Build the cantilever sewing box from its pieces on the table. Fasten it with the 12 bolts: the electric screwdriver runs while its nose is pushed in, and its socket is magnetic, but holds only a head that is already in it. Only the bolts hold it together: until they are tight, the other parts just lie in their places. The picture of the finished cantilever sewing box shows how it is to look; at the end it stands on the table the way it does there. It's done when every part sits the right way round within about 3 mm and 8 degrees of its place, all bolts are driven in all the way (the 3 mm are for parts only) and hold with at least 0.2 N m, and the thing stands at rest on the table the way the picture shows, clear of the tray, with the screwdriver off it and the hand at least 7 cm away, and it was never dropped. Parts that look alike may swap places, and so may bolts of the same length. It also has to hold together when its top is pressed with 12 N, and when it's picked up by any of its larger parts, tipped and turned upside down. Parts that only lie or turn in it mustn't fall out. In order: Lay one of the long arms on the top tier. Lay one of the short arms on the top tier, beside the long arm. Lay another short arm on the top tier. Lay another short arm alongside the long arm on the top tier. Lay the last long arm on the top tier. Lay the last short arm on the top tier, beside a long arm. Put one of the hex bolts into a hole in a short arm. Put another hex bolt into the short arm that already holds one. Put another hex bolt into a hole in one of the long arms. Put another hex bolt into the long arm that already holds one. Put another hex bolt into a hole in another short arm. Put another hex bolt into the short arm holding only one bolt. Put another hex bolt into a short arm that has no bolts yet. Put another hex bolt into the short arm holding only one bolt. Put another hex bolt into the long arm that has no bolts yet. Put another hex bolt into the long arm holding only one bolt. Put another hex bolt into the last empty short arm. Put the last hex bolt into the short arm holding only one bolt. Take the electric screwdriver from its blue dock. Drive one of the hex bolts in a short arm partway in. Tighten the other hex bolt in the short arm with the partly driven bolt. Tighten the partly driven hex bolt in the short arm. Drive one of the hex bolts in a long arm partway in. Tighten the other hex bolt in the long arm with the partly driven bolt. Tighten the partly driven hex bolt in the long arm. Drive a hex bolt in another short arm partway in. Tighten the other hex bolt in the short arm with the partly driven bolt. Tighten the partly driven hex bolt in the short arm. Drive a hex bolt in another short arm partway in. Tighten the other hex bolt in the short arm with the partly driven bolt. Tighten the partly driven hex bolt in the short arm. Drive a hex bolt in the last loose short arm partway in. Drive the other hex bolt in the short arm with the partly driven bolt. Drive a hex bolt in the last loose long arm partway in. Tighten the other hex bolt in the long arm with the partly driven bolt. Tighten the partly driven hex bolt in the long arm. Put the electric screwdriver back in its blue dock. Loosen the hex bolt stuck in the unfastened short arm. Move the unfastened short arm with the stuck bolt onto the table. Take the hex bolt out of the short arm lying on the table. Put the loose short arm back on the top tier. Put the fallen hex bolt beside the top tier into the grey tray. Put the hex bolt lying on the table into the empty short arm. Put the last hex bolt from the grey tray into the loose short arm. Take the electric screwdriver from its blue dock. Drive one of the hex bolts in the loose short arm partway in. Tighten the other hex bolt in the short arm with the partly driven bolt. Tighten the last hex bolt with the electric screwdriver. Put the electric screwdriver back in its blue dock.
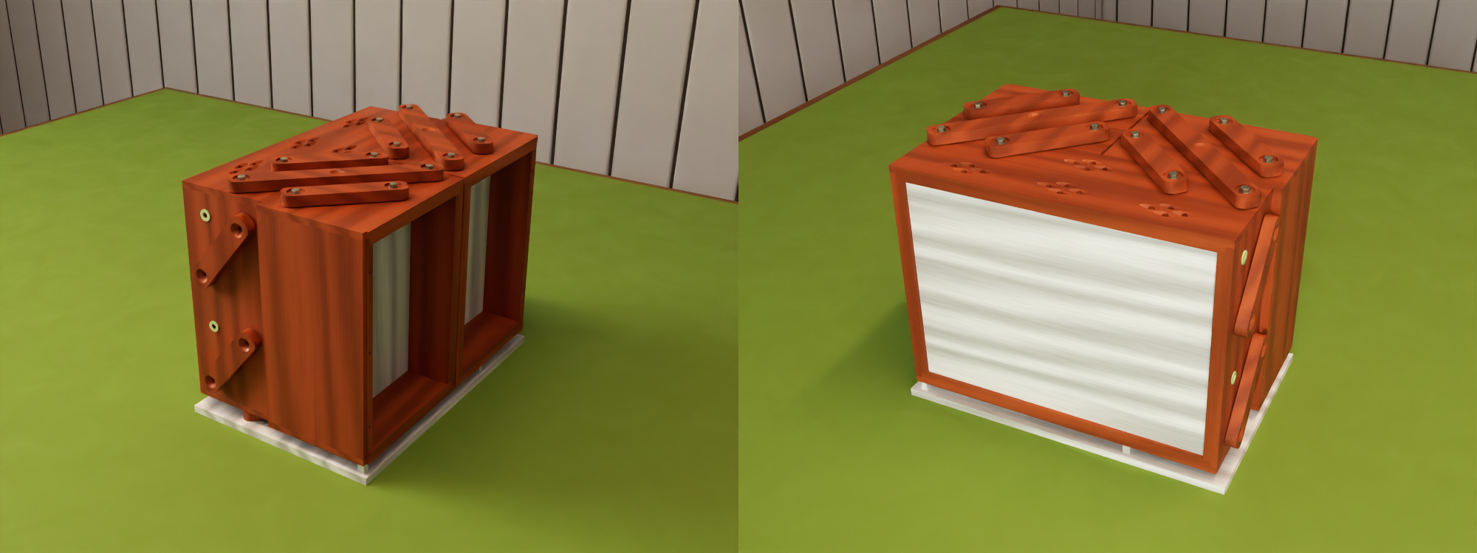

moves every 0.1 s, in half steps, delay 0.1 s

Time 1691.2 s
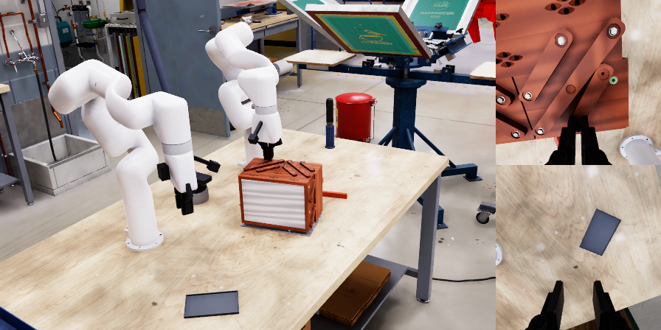C523 R446658557500600499544499410034e369591631 L504673677500600499415501553006e466592775

hold
hold
hold
hold
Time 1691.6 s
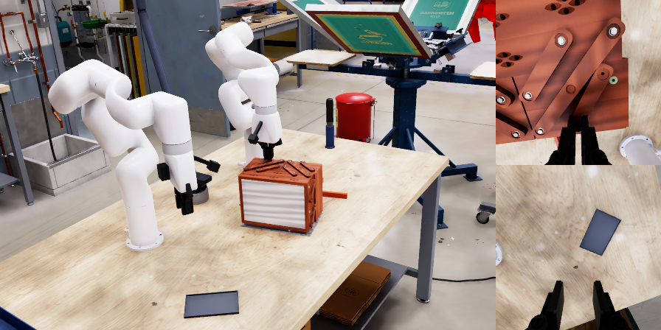C523 R446658557500600499544499410034e369591631 L504673677500600499415501553006e466592775

hold
hold
hold
hold
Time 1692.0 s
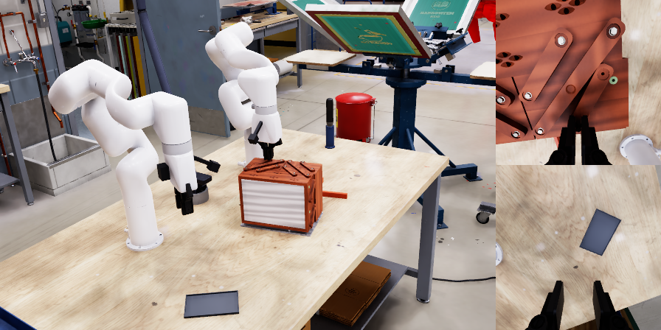C523 R446658557500600499544499410034e369591631 L504673677500600499415501553006e466592775

hold
hold
hold
hold
